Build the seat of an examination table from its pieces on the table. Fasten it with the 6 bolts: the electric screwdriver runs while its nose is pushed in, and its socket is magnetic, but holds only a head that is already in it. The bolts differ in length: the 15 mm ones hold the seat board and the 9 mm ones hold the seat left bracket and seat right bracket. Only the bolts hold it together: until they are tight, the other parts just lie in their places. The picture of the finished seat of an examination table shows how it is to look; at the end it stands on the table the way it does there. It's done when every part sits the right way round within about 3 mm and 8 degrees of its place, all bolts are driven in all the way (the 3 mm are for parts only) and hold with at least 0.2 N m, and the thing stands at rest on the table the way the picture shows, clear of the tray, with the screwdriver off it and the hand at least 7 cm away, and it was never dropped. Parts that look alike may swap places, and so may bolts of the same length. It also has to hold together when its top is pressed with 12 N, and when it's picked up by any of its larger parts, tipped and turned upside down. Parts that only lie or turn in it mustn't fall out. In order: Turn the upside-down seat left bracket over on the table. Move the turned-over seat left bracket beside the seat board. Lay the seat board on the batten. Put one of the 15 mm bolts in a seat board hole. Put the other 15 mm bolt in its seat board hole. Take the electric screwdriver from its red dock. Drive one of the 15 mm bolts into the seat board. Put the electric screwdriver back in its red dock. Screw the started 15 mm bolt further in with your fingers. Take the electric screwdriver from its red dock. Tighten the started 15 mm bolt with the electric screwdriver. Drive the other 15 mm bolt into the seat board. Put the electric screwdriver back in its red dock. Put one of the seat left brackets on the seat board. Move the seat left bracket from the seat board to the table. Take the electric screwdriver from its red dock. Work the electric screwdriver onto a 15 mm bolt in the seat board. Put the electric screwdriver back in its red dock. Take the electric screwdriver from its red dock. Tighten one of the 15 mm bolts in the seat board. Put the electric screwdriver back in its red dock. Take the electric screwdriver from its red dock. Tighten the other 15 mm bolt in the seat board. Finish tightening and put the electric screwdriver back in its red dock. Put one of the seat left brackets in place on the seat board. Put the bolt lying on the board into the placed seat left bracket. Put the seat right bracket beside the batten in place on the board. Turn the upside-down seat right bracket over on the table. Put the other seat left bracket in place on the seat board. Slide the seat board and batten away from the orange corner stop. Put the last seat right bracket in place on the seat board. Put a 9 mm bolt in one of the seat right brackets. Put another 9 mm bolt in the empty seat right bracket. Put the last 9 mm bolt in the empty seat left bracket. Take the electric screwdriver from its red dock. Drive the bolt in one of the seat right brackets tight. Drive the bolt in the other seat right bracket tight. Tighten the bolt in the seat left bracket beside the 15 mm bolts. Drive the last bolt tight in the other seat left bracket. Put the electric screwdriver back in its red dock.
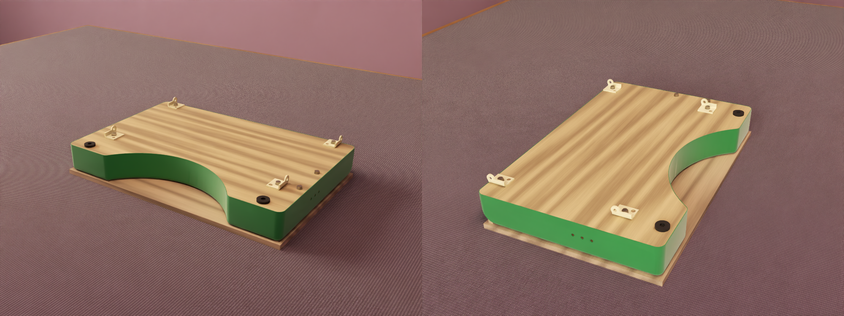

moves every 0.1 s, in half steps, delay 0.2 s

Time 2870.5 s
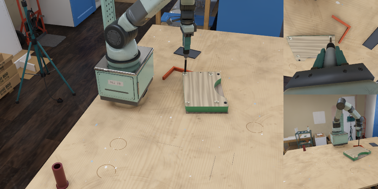C536 R546695620500600500490500599032e529588556

hold
hold
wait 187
R499496498
R495484491500504500500
R488470479500512500500
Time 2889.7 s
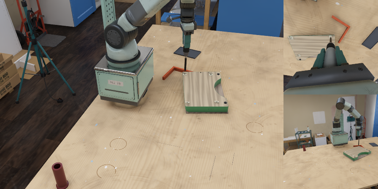C536 R546693620500600500489500599032e528588555

R475470447500530500500
R464480417500546500500e416456455
R464488398500554500500
R475488392501556502500
R489488389501554502500e409476453
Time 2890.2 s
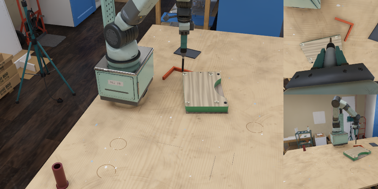C536 R540688605501600500518500598032e511579547

R499488388498550501500
R499492388498544501500e423492461
R492494386498542501500
R481494386500536500500e418498465
R470492385499532498500
